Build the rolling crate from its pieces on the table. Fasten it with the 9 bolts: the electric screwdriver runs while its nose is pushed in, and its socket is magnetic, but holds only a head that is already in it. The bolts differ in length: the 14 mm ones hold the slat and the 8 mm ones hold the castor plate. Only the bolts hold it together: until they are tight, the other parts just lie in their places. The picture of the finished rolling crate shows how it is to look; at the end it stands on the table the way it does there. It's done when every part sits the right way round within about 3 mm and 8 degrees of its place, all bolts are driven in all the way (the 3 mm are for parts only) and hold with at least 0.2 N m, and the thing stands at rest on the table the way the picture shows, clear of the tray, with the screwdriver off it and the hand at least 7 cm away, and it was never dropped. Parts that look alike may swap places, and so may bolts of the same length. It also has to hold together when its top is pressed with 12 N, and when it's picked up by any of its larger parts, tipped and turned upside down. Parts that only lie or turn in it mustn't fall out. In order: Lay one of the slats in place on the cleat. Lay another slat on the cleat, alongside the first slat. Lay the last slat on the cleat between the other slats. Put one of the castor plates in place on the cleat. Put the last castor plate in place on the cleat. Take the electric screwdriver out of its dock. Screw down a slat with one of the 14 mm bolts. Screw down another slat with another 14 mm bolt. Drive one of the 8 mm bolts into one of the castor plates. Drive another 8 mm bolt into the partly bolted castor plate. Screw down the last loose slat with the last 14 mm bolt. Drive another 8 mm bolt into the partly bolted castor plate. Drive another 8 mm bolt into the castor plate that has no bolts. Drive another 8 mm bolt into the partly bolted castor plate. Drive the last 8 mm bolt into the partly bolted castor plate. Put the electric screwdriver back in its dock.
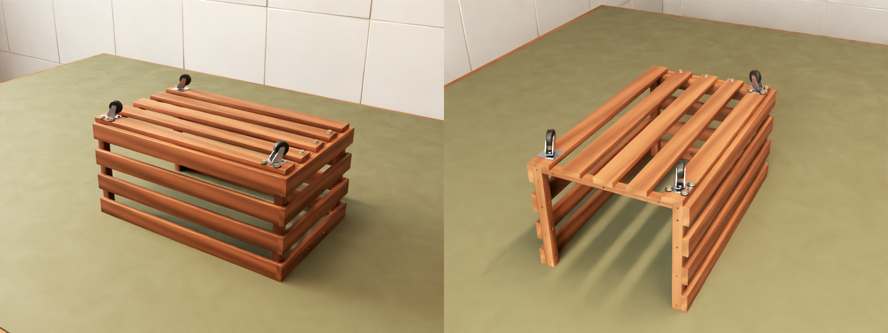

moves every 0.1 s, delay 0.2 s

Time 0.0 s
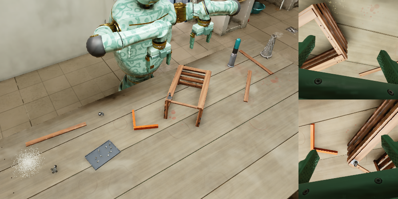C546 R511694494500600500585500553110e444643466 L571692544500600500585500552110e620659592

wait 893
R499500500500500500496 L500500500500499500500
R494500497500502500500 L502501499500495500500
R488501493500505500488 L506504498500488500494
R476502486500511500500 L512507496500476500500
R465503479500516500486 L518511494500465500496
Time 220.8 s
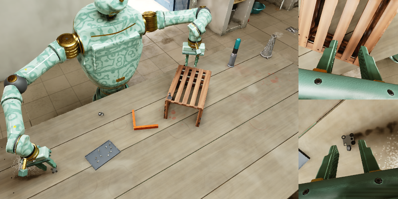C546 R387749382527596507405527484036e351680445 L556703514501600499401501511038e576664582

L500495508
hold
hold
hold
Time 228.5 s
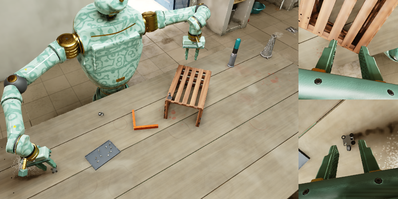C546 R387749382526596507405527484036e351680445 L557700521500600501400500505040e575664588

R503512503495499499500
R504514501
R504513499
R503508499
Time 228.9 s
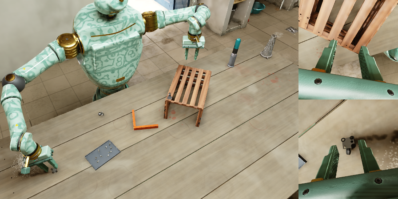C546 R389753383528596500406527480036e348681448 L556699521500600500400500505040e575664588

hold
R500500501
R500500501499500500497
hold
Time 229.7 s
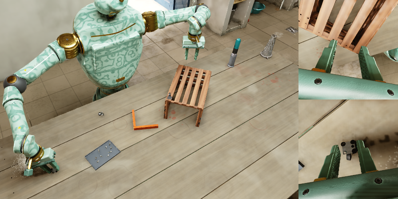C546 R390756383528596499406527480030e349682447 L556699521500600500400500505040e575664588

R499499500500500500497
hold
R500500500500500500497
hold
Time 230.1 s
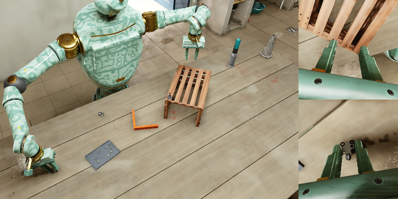C546 R389756382527596499406527480024e349682447 L556700521500600500400500505040e575664588

hold
R500500501500500500497
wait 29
R500499500
R500495500
R500488501
R507479505500501498500
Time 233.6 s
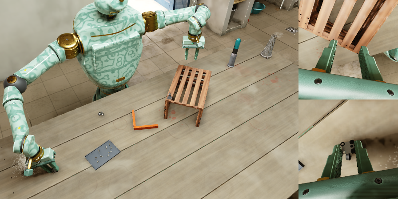C546 R390756383527596499406527480023e349682447 L556700521500600501400500505040e575664588

R516471510502503496500
R527470516503505493500
R538473521505506491500
R543476523506506490500
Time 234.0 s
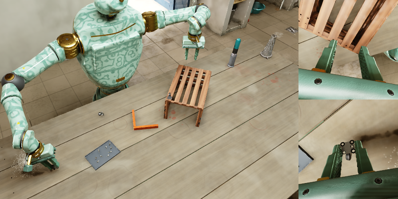C546 R393748384530595499406529482023e347680448 L556699521500600501400500505040e575664588

R545476524506507490500
R546476525507507489500 L498499498499497501500
R545477525507507489500 L495498494497493503503
R544478525507506489500 L490497485494486506500
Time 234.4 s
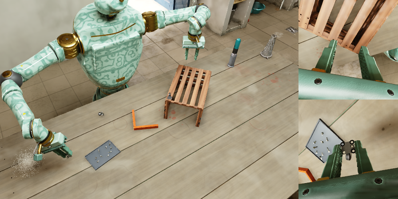C546 R410738393542591502410542494023e345678450 L556700521500600501400500505040e575664588

R544477525507506490500 L485495477491479509493
R543478525508506490500e505498496 L480494472489474513500
R543479525508506489500 L476493468488471516497
R543479525508506489500 L475492467489470518500
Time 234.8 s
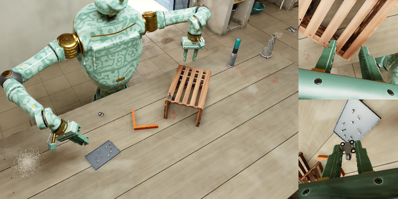C546 R429728404556583506417555507023e345678449 L552698515493599492401492486036e575665586

R544479527508505490500 L476492467491470520500
R546477526508505490500 L477492467492471521500
R546476525509505490500 L477491467493472523496
R545476524509505490500 L477491468494473525500
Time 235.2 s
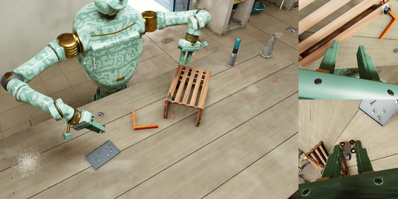C546 R447719415568573510427565521023e349679447 L542695501477593472421465450033e576668582

R545476524509504490500e520503487 L477491467495474526500
R544477525509504490500 L477490467496475528500e501512491
R543478525509504490500 L477490468497476529495
R542478525509504491500 L477488468498478530500
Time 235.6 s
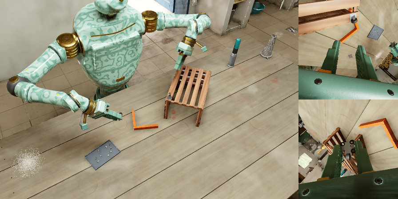C546 R467710425578561513438571534023e356681442 L533692487462580453463440429029e576674577

R542478526510504491500 L476488468499480531500
R542478524510503491500 L476489467500482532500
R541477522509503491500 L477489467500484533496
R536480519508503492500 L478492469500487530500
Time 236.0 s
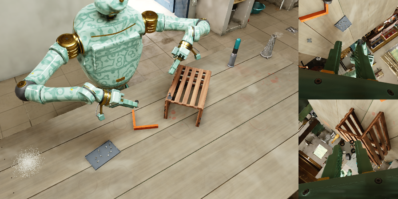C546 R485700435586548516450573548023e367683437 L523688473450560437515434426024e576680571

R529483517506502493500 L479495471500490526500
R520488512505501495500 L480500473500493517500
R512492507503501497500 L483504476500497508500
R505496503 L486505483500499503500
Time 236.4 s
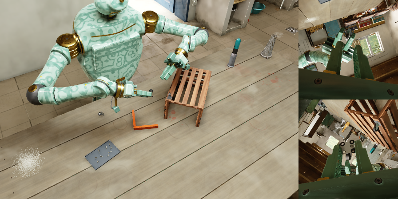C546 R501692444591537518460571558023e379685433 L514684460442537427554451432020e574689562

R502498501500500499500 L490504489
L495502495
hold
hold
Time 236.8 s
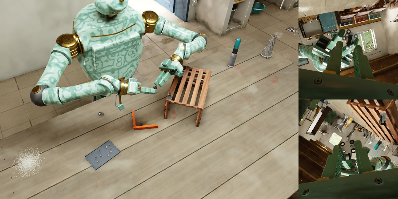C546 R504690446592533519462571560023e382685432 L508686452442533426560456433020e571692554

hold
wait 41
L499500500
L499501498498498501500
L498502496497496501500
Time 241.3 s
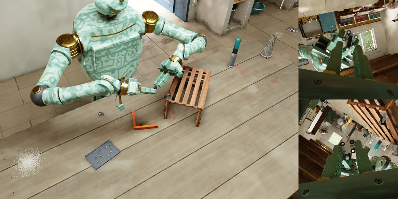C546 R504690446592533519462571560023e382685433 L508686451442533426560455433020e571693553

L496502494
R499499501 L495503494
L496502495
L497501496
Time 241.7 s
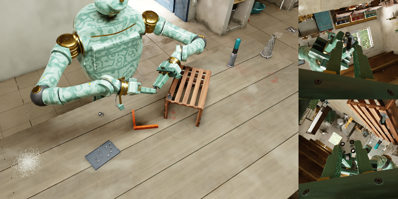C546 R504690446592533519462571560023e382685433 L506687449444531423562454437020e571694552

L498500498
L499500500
L500500501500499500480
hold
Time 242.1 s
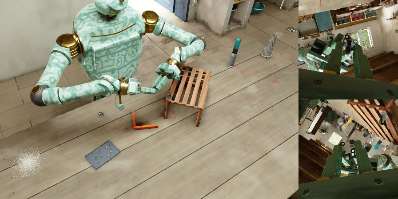C546 R504690446592533519462571560023e382685433 L505688448444531423562454437020e570695550

hold
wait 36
R500499500500500500511
hold
hold
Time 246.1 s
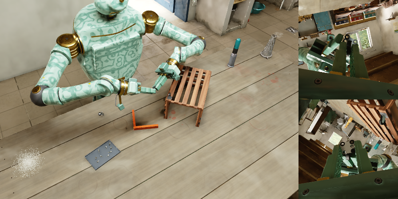C546 R504690446592533519462571560023e382685433 L505688448445531423563454437008e570695550

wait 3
R498500501
R494498500
R487496498
R474494496501501503500
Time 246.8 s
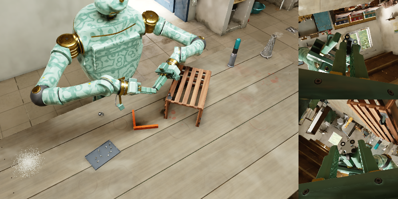C546 R504690446592533519462571560034e382685433 L505688448445531423563454437008e570695550

R463495494502501507500e468486507 L500499501
R455499493505503514500 L502497505
R451505493507505521505 L507497509499501498500
R448509492508507525500 L515500512499504490500
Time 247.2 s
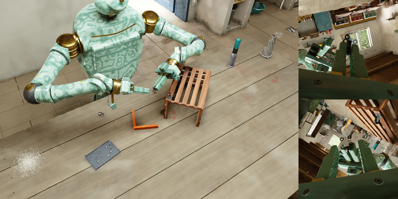C546 R494688444591537518460568561034e373682434 L505688448445531423563454437008e570695551

R447510492507509526497 L523503511500507480500
R446510493507510527500 L527507507501510473500
R445509494506511528500 L528510503501513469500
R446509494505512527500 L528512501501515468500
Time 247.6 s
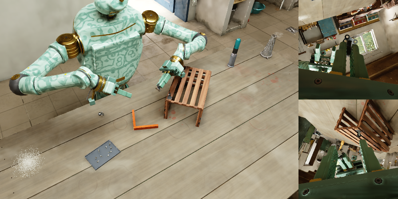C546 R473691440577563515449546572039e361674439 L512688452446538425552445435008e572690555

R447510493504512527500 L528512502501517468500
R446509493503513527500 L528512502502519469500
R446507493501514527503 L529512502503520470500
R446507493500515526500 L529511502504522471500
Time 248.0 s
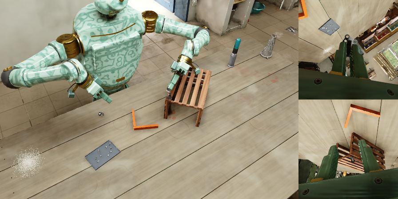C546 R450695438550586510449520584036e354668443 L524694453453562436508431428008e574680553

R449506493499514524500 L529511503505524472500
R456505495498512521500 L529511503506525474500
R465503496498510517500 L529511503507526476500
R476502498498507512500 L529511503508527477500
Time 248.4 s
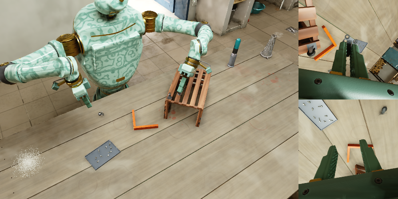C546 R428698435519598503464504593039e350665446 L536699454466582453458442430008e572670548

R485501499499504507500 L529510503508528479500
L530510503510529480500
R498500500500501502500 L530510502511530482500
L528510502512529484500
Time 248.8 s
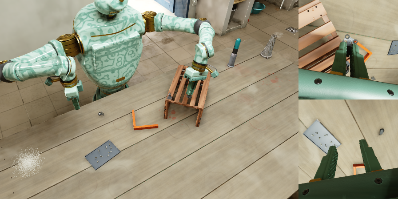C546 R417700433501600500474501596039e348664447 L549704455480594474419469451008e569662541

L526512502512526487500
L518518502509519491500
L510523501505512495500
R500499501 L504521500502506497500
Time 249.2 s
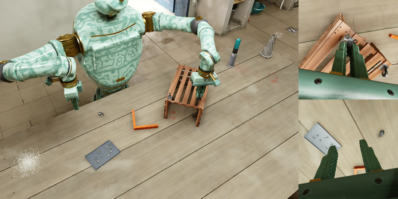C546 R417700433500600500475500597039e348663447 L561708456496600496401495486008e562656531

L501512500
L499505501
hold
L500500500
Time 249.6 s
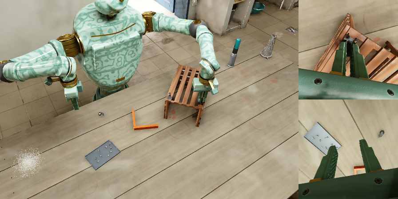C546 R417700433500600500475500597039e348663447 L564716456501600501400501497008e561658528

hold
hold
hold
hold
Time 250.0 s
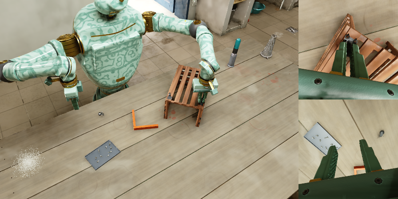C546 R417700433500600500475500597039e348663447 L564716456501600500400501497008e561659528

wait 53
L499500500
L499500499499500500500
L499501499
L499501500
L499502501
L500502501
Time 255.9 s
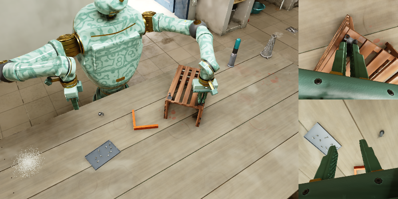C546 R417700433500600500474500597039e348663447 L564717456501600500400501497008e561659528

L500502501
L500502500
hold
L500501500
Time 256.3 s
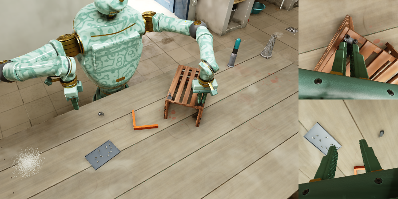C546 R417700433500600500474500597039e348663447 L564718456501600500400501497008e561660529

hold
L500501500
hold
hold
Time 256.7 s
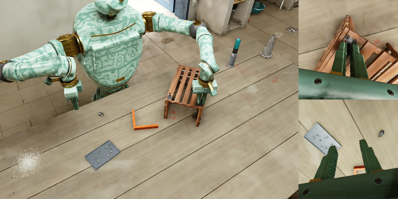C546 R417700433500600500475500597039e348663447 L564718456501600500400501497008e561660528

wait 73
L500500500500500500515
R500501501499496501500 L500501500500500500512
R502504504499491502500e502496499
R505509509498482504500
R509514515497472507500
R511519519497464510500 L500496500
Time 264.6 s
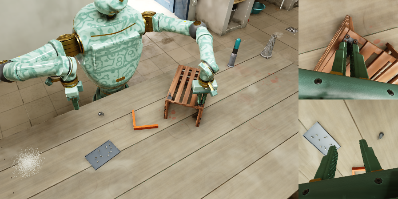C546 R417700434498600499469500595039e349663447 L564718456500600500400500497008e561660528

R513521521498459512500 L500488500
R513522523499457513500e532490483 L500477504
R514522524501457514500 L499466508500500500503e502482507
R514521523503459515500 L498465519
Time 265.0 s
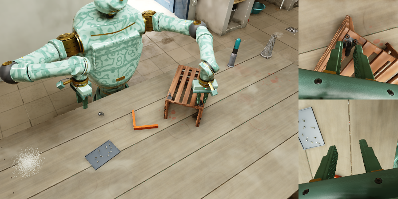C546 R421708441487599492427496569039e357661442 L564717455501600500400501497020e561658528

R514520524504459516503 L497468534500500500505
R513521526505459517500 L495481547
R514520524507460518497 L495491552500500501504
R513521524509461519500 L495497553501500501500
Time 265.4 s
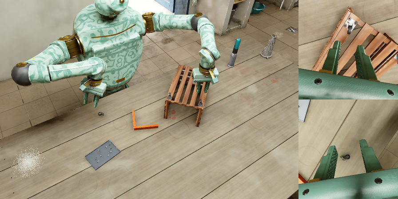C546 R427717451473595482404475513042e375657435 L563704463501600499400501497027e564651536

R513521524510462520500 L494497553501500500503
R513521524511463520500 L493496553
R514521524513464521500 L493498553501500501503
R514521524514464523500 L493499553
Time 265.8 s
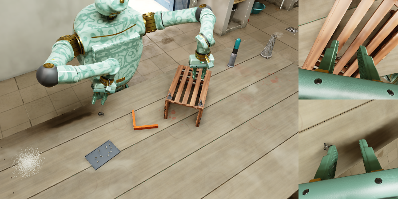C546 R433727461460587473424452456039e402656432 L561701485501600499400501497034e572650557

R514521523515465523497 L493499553
R510521521516469523507 L493498549
R507523517515472521500 L494499541502500500503
R500524509512480515500 L496499529
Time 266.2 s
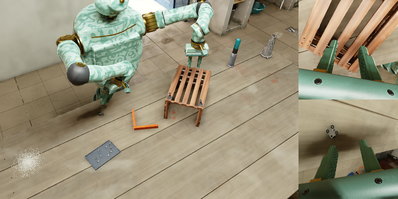C546 R439736470448578465477447418036e429659439 L558700507500600499400500497037e574653578

R491523499507490508500 L497499519
R488519493503496503500 L498499510
R489513493
R494506496
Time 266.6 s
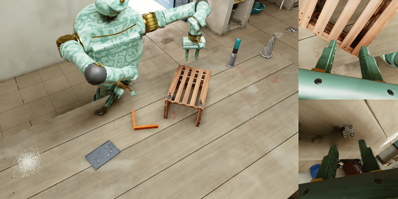C546 R440746474441571461514461409036e441666445 L557700520501600500400501497040e573657589

hold
R499500500
R500500500
hold
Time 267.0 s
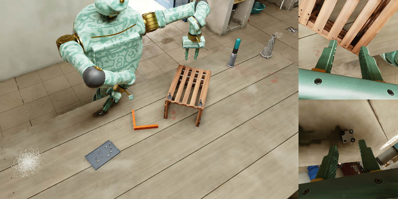C546 R437749472441571461515462409036e440668444 L556700521500600501400500497040e573657590

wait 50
R499500500
R496503497499501499500
R493507495
R491509494499500499500e492508496
R491510495
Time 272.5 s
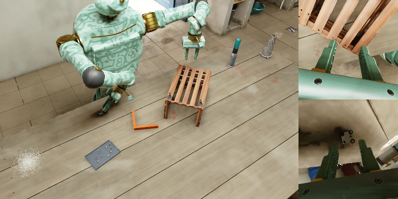C546 R436750471441571461514461409036e439668443 L556700521500600501400500497040e573657590

R492508496
R495506497
R497502498
hold
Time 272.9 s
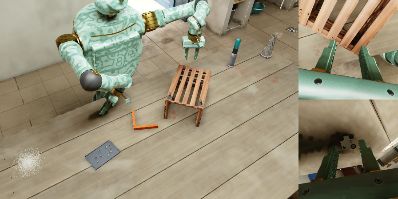C546 R432754469442571460514460409036e436671442 L556700521500600501400500497040e573657590

L499499501
R500499500500500500497
hold
R500500500500500500497
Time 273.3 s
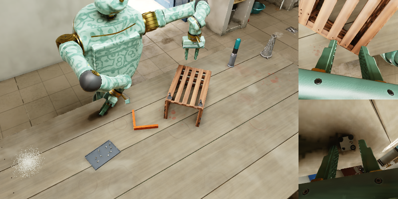C546 R432755469442571460514460409036e436671441 L556700521500600501400500497040e573657590

R500500501
R500500501500500500497
hold
R500499500500500500497
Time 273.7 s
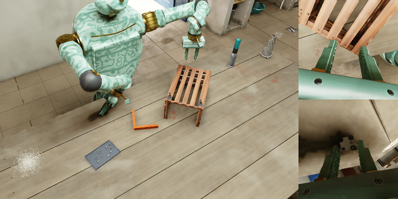C546 R432755469442571460514460409028e436671441 L556700521500600501400500497040e573657590

hold
R499500500500500500497
hold
R499500500500500500497
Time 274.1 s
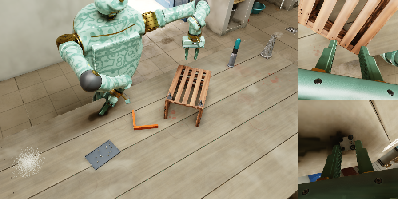C546 R432755469442571460514460409024e436671441 L556700521500600501400500497040e573657590

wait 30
R500499501
R500494500
R501486500500501498500
R507476498499505492500
